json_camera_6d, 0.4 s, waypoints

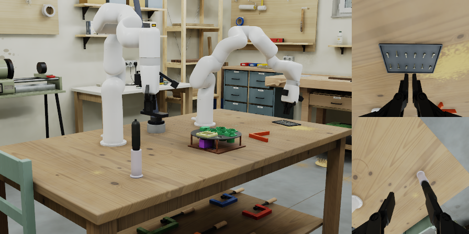R -95 -41 1558, 0 98 18, -11 18 -98, 62. L 661 -41 2508, -19 98 8, 49 16 -86, 7. Camera 498, 0 -98 -18
{"right": {"position": [-0.095, -0.041, 1.558], "rotation": [0.994, 0.024, -0.105, -0.108, 0.178, -0.978], "gripper": 0.062}, "left": {"position": [0.661, -0.041, 2.508], "rotation": [0.852, 0.119, 0.510, 0.490, 0.163, -0.856], "gripper": 0.007}}

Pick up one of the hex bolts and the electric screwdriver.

{"right": {"position": [-0.147, -0.026, 1.500], "rotation": [1.000, 0.006, -0.009, -0.010, 0.182, -0.983], "gripper": 0.062}, "left": {"position": [0.661, -0.041, 2.508], "rotation": [0.852, 0.120, 0.510, 0.490, 0.163, -0.856], "gripper": 0.009}}
